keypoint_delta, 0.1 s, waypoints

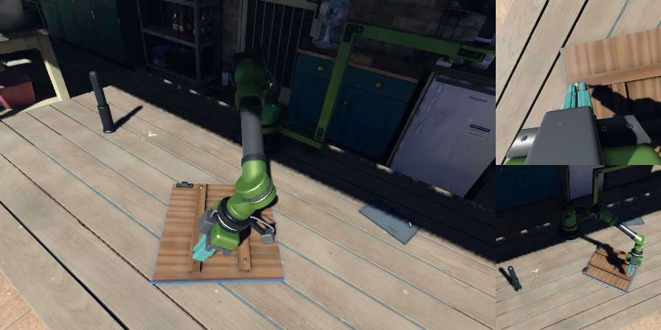R -61 525 345, -46 89 -3, -6 0 100, 6. Camera 593, 5 62 78, 100 -8 0

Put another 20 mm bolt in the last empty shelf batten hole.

R500504500500500506500500494
